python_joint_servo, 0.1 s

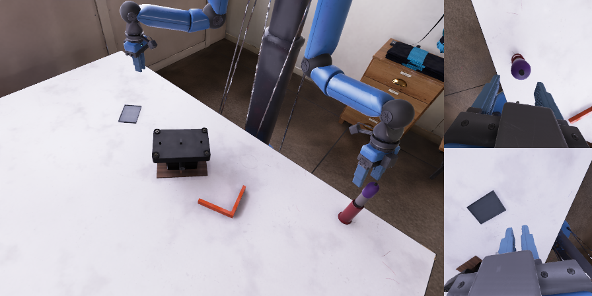R joints 30 -4 106 0 -102 39, 367 -380 183, 0 0 -100, -93 -36 0, 15. L joints 64 -1 106 0 -92 0, 256 569 206, 10 19 -98, 90 -44 0, 64. Torso joints 838. Base. Camera 935 494 835, -54 -38 -75, -65 75 9
right.servo_j([0.519, -0.068, 1.846, -0.002, -1.778, 0.684])
right.gripper.move(0.015)
left.servo_j([1.109, -0.022, 1.853, 0.005, -1.611, 0.004])
left.gripper.move(0.064)
torso.move(0.838)
base.move(0.000, 0.000, 0.000)

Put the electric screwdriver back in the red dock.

right.servo_j([0.517, -0.068, 1.846, -0.002, -1.779, 0.686])
left.servo_j([1.106, -0.070, 1.968, 0.005, -1.682, 0.007])
